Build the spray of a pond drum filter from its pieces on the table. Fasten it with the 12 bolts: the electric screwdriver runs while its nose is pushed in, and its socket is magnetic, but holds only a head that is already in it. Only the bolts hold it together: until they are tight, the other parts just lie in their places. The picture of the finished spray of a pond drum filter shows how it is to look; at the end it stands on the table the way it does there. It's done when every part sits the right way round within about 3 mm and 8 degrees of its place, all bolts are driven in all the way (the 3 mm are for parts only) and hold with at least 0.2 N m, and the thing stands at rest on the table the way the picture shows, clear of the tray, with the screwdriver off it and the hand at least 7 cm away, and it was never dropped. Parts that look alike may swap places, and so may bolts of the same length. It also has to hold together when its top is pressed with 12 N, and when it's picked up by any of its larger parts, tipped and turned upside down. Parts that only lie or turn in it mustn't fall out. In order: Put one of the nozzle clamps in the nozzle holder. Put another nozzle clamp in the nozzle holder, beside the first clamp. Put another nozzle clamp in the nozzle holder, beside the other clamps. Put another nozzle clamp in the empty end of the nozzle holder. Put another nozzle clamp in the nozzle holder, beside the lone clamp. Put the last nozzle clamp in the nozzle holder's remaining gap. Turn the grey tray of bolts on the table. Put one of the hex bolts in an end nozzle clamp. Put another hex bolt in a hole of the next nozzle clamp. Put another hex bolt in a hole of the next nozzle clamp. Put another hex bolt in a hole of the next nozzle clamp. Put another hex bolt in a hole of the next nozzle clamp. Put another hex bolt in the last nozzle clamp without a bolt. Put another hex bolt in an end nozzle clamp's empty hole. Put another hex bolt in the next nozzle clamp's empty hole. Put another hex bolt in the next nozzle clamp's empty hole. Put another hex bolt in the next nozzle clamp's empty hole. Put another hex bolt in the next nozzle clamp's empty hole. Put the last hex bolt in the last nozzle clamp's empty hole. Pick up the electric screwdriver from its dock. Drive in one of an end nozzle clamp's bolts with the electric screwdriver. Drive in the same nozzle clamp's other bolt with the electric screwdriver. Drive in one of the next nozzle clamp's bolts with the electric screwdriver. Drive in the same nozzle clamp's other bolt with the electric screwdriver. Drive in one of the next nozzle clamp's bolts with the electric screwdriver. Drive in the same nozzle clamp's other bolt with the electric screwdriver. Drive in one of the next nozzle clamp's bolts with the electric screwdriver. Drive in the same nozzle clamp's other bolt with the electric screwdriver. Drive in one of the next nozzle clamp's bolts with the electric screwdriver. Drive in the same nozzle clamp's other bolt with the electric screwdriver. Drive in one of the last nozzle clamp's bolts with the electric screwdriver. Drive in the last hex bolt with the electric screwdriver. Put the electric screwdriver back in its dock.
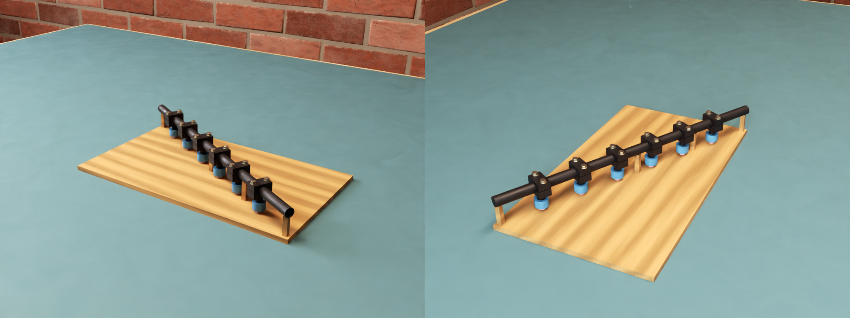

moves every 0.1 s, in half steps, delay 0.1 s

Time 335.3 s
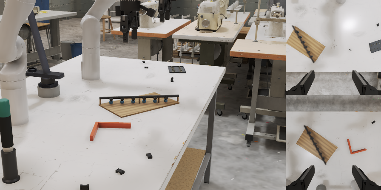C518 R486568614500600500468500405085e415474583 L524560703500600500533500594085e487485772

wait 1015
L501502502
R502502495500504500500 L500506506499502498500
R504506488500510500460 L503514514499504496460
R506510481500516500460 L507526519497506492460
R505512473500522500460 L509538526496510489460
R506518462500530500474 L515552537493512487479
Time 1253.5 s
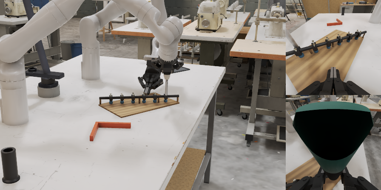C518 R525605650505565576600500493030e461512618 L504638673475558422405501532000e515515722

hold
hold
hold
hold
hold
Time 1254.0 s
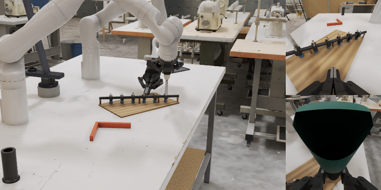C518 R525605650505565576600500493030e461512618 L504638673475558422405501532000e515515722

hold
hold
hold
hold
hold
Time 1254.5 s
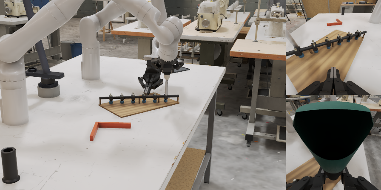C518 R525605650505565576600500493030e461512618 L504638673475558422405501532000e515515722

hold
hold
hold
hold
R500504500
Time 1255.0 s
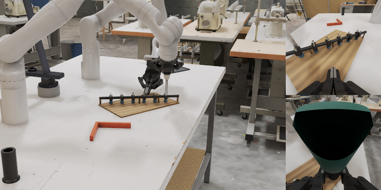C518 R525605650505565576600500493030e461512618 L504638673475558422405501532000e515515722

R500498500
R500492500
R501486502
R501478504
R502470506
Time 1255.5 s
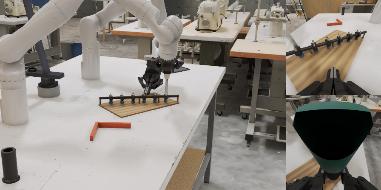C518 R525604650505565576600500493030e460511618 L504638673475558422405501532000e515515722

R501470515
R499488520e493496517
R497498520
R501496515
R501498508
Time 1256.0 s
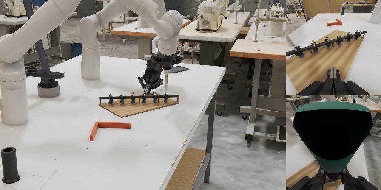C518 R524600654505565576600500493030e458509621 L504638673475558422405501532000e515515722

hold
hold
hold
hold
hold
hold
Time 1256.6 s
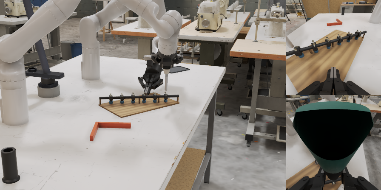C518 R524600654505565576600500493030e458509621 L504638673475558422405501532000e515515722

hold
hold
hold
hold
hold
hold
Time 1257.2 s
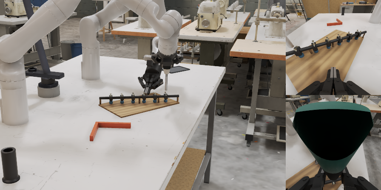C518 R524600654505565576600500493030e458509621 L504638673475558422405501532000e515515722

hold
hold
hold
hold
hold
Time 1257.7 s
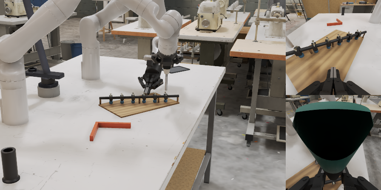C518 R524600654505565576600500493030e458509621 L504638673475558422405501532000e515515722

hold
hold
hold
hold
hold
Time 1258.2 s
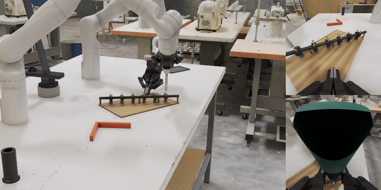C518 R524600654505565576600500493030e458509621 L504638673475558422405501532000e515515722

hold
hold
hold
hold
hold
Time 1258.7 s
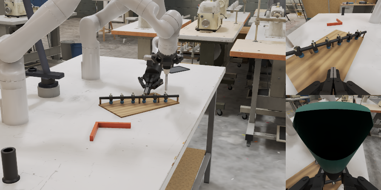C518 R524600654505565576600500493030e458509621 L504638673475558422405501532000e515515722

hold
hold
hold
hold
hold
hold
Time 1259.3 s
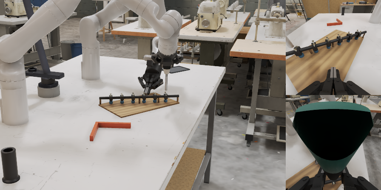C518 R524600654505565576600500493030e458509621 L504638673475558422405501532000e515515722

hold
hold
hold
hold
hold
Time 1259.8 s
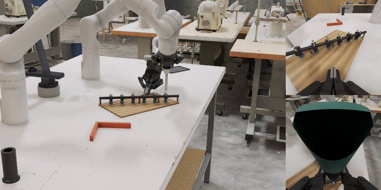C518 R524600654505565576600500493030e458509621 L504638673475558422405501532000e515515722

hold
hold
hold
hold
hold
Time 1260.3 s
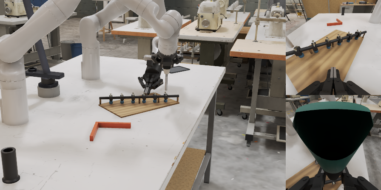C518 R524600654505565576600500493030e458509621 L504638673475558422405501532000e515515722

hold
hold
hold
hold
hold
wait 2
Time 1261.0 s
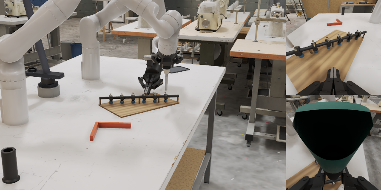C518 R524600654505565576600500493030e458509621 L504638673475558422405501532000e515515722

hold
hold
hold
hold
hold
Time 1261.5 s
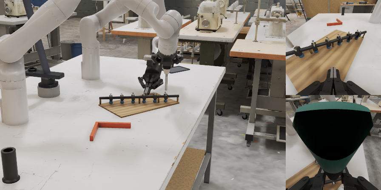C518 R524600654505565576600500493030e458509621 L504638673475558422405501532000e515515722

hold
hold
hold
R500502500
R497504499
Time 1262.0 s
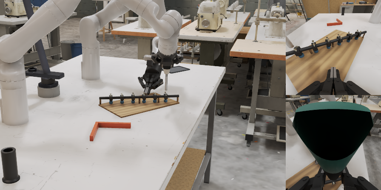C518 R524600654505565576600500493030e458509621 L504638673475558422405501532000e515515722

R497508499
R499508498
R499506498
R499504498
hold
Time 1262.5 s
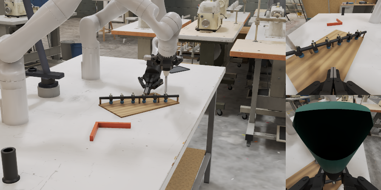C518 R524602654505565576600500493030e458510621 L504638673475558422405501532000e515515722

R502504499
hold
hold
R500504500
hold
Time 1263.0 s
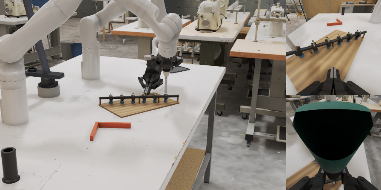C518 R524603654505565576600500493030e459510621 L504638673475558422405501532000e515515722

hold
hold
hold
hold
hold
hold
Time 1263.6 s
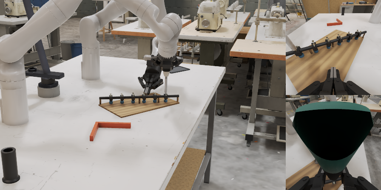C518 R524603654505565576600500493030e459510621 L504638673475558422405501532000e515515722

hold
hold
hold
hold
hold
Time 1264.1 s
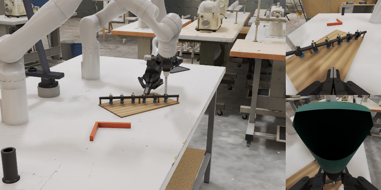C518 R524603654505565576600500493030e459510621 L504638673475558422405501532000e515515722

hold
hold
hold
hold
hold
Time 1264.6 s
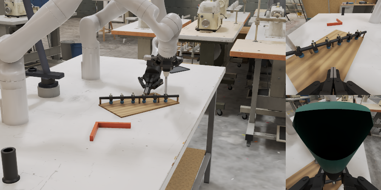C518 R524603654505565576600500493030e459510621 L504638673475558422405501532000e515515722

hold
hold
hold
hold
hold
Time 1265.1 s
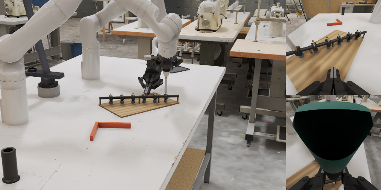C518 R524603654505565576600500493030e459510621 L504638673475558422405501532000e515515722

hold
hold
hold
hold
hold
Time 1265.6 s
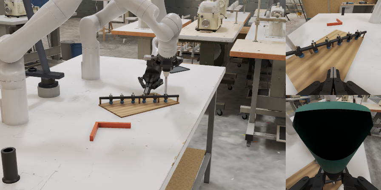C518 R524603654505565576600500493030e459510621 L504638673475558422405501532000e515515722

hold
hold
hold
hold
hold
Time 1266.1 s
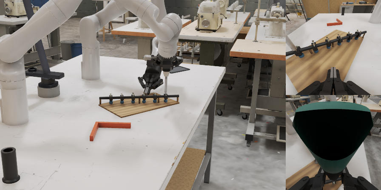C518 R524603654505565576600500493030e459510621 L504638673475558422405501532000e515515722

hold
hold
hold
hold
hold
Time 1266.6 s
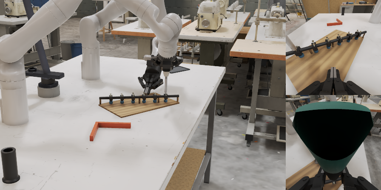C518 R524603654505565576600500493030e459510621 L504638673475558422405501532000e515515722

hold
hold
R502502499
R502504499
R501506497
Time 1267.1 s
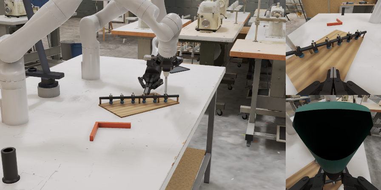C518 R524603654505565576600501493030e459510621 L504638673475558422405501532000e515515722

R501508497
R500508500
R500508500
R500510500
hold
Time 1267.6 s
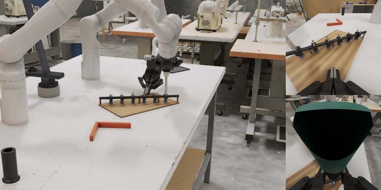C518 R524603654505565576600500493030e459511621 L504638673475558422405501532000e515515722

hold
hold
hold
R499508498
hold
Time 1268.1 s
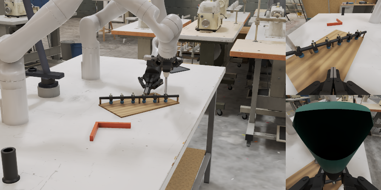C518 R524604654505565576600501493030e459511621 L504638673475558422405501532000e515515722

hold
R500508500
hold
hold
R500510500
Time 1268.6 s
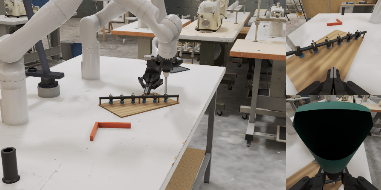C518 R524604654505564576600500493030e459511621 L504638673475558422405501532000e515515722

hold
hold
hold
R500510500
hold
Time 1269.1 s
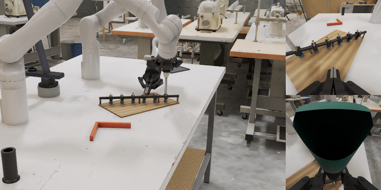C518 R524604654505564576600500493030e459511621 L504638673475558422405501532000e515515722

R500510500
hold
hold
R500508500
hold
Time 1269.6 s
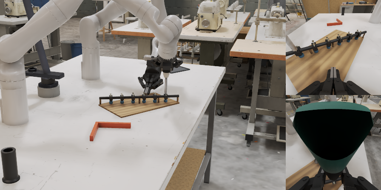C518 R524604654505564576600501493030e460511621 L504638673475558422405501532000e515515722

hold
hold
hold
hold
R500510500
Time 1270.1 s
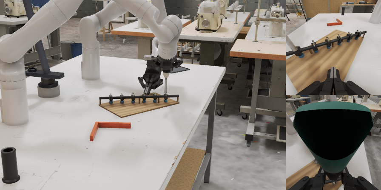C518 R524604654505564576600500493030e460511621 L504638673475558422405501532000e515515722

hold
hold
hold
hold
R499510498
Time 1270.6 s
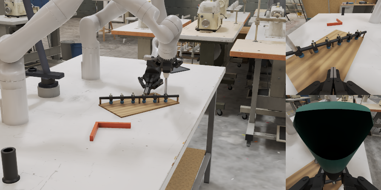C518 R524604654505564576600501493030e460511621 L504638673475558422405501532000e515515722

hold
hold
hold
R500510500
hold
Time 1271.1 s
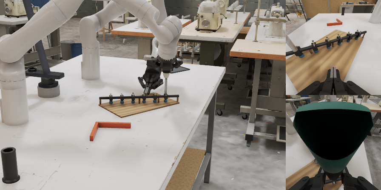C518 R524605654505564577600500493030e460511620 L504638673475558422405501532000e515515722

hold
hold
hold
hold
hold
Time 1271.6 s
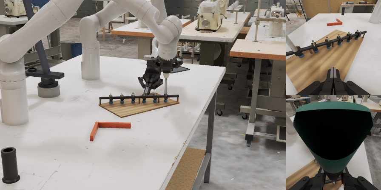C518 R524605654505564576600500493030e460511621 L504638673475558422405501532000e515515722

hold
hold
hold
hold
R500510500
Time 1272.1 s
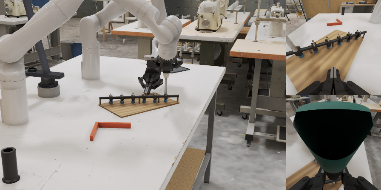C518 R524605654505564576600500493030e460511621 L504638673475558422405501532000e515515722

hold
hold
hold
hold
hold
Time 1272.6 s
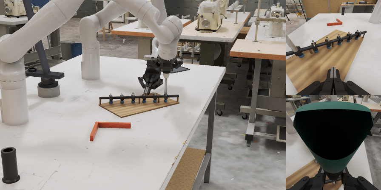C518 R524605654505564576600500493030e460511621 L504638673475558422405501532000e515515722

hold
hold
hold
hold
hold
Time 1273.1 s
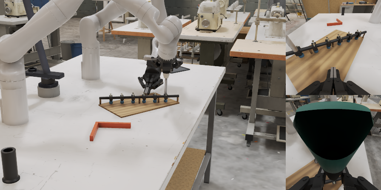C518 R524605654505565576600500493030e460511621 L504638673475558422405501532000e515515722

hold
hold
hold
hold
hold
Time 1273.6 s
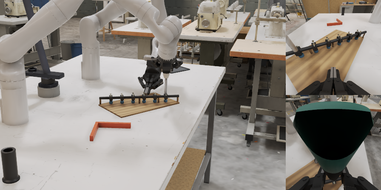C518 R524605654505565576600500493030e460511621 L504638673475558422405501532000e515515722

hold
hold
hold
hold
hold
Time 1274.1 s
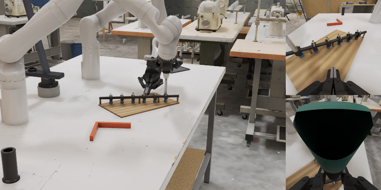C518 R524605654505565576600500493030e460511621 L504638673475558422405501532000e515515722

hold
hold
hold
hold
hold
hold
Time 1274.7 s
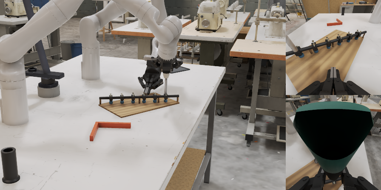C518 R524605654505565576600500493030e460511621 L504638673475558422405501532000e515515722

hold
hold
hold
hold
hold
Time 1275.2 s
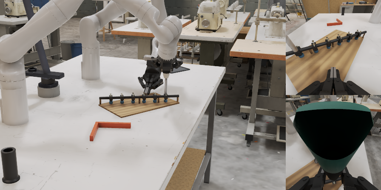C518 R524605654505565576600500493030e460511621 L504638673475558422405501532000e515515722

R500506500
R499502498
R500494500
R500486500
R497480499
